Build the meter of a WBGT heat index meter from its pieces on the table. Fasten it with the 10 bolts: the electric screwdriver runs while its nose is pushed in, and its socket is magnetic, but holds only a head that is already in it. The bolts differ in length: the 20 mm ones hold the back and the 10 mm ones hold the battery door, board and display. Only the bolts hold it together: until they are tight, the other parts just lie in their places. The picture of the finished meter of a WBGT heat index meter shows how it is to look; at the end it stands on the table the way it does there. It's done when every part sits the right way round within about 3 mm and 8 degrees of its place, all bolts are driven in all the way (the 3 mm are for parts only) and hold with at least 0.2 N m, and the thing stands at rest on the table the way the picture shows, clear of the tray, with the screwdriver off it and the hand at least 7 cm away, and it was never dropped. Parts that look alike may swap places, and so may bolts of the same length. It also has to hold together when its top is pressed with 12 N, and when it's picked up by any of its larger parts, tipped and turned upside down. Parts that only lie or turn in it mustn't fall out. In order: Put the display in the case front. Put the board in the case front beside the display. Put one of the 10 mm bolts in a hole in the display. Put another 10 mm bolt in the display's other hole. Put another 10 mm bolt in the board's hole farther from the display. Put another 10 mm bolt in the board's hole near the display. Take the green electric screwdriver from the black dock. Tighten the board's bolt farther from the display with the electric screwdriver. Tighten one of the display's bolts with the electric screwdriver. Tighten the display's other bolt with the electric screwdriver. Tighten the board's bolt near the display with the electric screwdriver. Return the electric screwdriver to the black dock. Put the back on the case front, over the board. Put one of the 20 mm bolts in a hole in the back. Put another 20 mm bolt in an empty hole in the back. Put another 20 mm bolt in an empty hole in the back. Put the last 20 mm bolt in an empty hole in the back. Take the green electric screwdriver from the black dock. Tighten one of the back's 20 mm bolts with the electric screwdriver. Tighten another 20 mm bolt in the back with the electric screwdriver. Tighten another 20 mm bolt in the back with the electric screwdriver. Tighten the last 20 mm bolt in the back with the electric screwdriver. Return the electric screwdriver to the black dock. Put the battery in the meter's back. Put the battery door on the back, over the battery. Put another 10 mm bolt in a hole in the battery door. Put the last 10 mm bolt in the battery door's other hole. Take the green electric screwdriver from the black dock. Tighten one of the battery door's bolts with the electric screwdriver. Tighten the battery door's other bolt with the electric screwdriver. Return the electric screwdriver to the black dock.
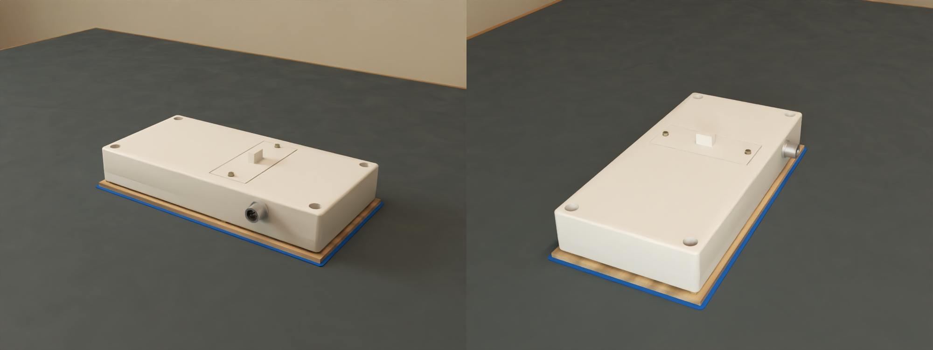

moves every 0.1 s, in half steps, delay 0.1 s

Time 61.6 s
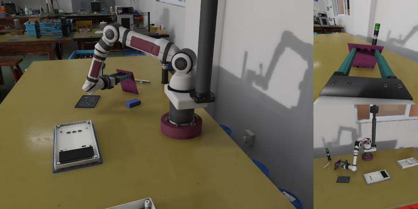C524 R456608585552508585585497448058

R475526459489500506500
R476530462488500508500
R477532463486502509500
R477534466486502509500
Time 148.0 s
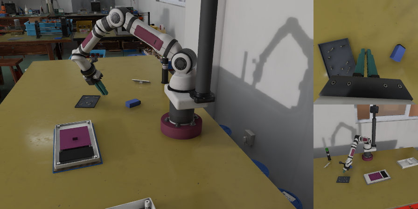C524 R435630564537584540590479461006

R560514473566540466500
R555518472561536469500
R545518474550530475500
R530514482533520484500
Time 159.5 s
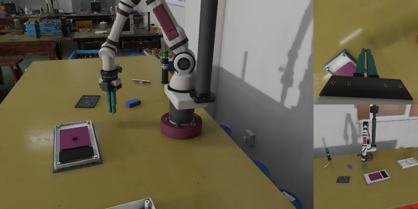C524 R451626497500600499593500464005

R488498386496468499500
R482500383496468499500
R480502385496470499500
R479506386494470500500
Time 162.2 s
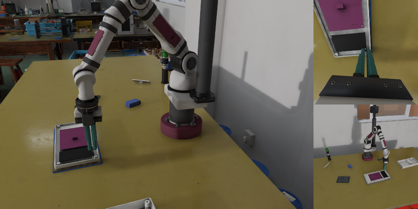C524 R443630436501600498599499517005

R499512499
R499512499
R499512499
R499510499
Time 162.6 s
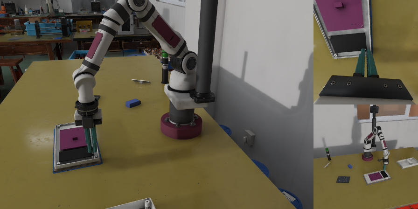C524 R443632436501600498599499517005

R499510499
R500500500
hold
hold
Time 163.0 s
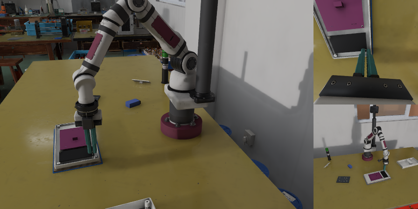C524 R442633436501600498599499517005

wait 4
R500500497
hold
R501502499
hold
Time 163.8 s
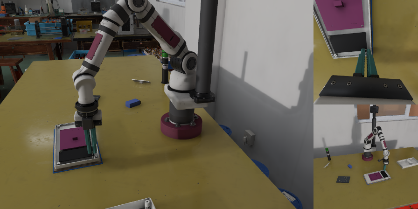C524 R442633436501600498599499517005

R501500501
R500500503
hold
R497502503
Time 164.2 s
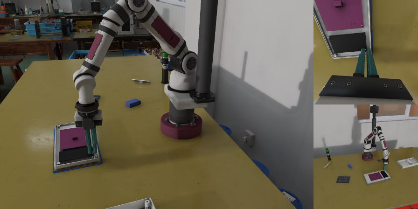C524 R443633436501600497599499517005

R496502502
R497502500
hold
R497500497
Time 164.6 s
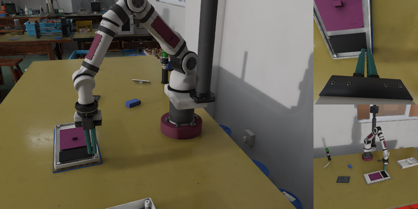C524 R442633436502600497599499517005

hold
R501500499
R501502499
R503502500
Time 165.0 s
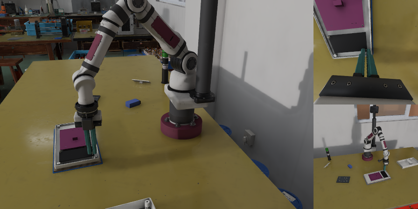C524 R442633436501600498599499517005

hold
hold
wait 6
R497504500
R497506500
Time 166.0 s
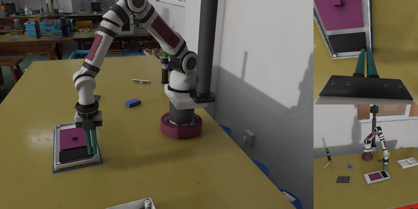C524 R443634436501600498599499517005

R499506501
hold
R501506501
hold
R500500500
hold
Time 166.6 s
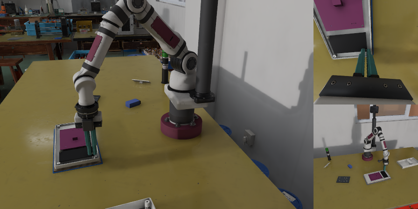C524 R442634436501600497599499517005

hold
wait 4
R500500500500496500500
R500502500500478500500
R499504501500458500500
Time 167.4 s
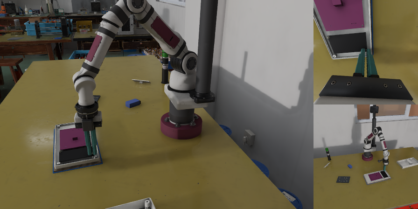C524 R442634436501600498598499518005

R500504500500438500500
R500504500500424500500
R501504501499412501500
R503504503499404501500
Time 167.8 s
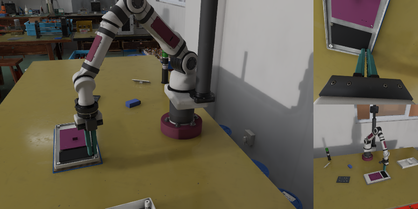C524 R443634435502600499583499555005

R503504503500400500500
R502504504500400500500
R500506503500406500500
R496506502500416500500
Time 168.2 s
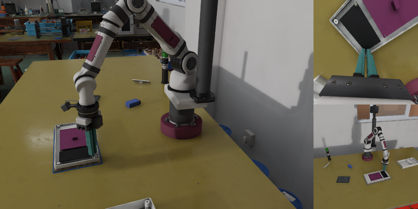C524 R444634434503600500528499596005

R497506500500436500500
R499506499500458500500
R499506499501492501500
R501506499500526500500
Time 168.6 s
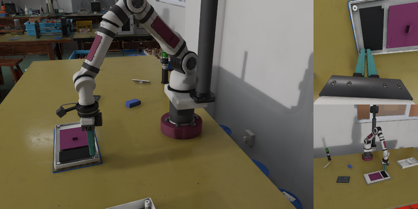C524 R445634434503600501482499598005

R503506500499558501500
R501506501500578500500
R500506503501592499500
R499506501501600499500
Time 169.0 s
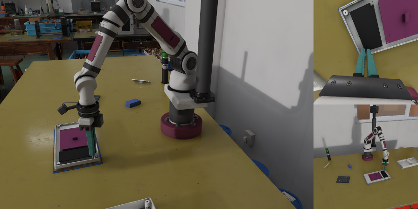C524 R444634434502600500516500599005

R499506501501604501500
R500506500503604500500
R501506501501604499500
R501506501500604500500
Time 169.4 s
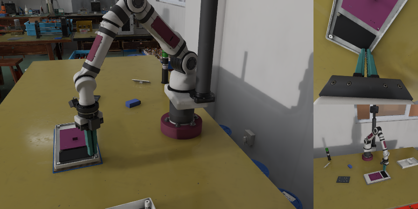C524 R443634435502600498577499563005

R501506501500604500500
R501506501501604499500
R501506501501604499500
R501506501501604499500
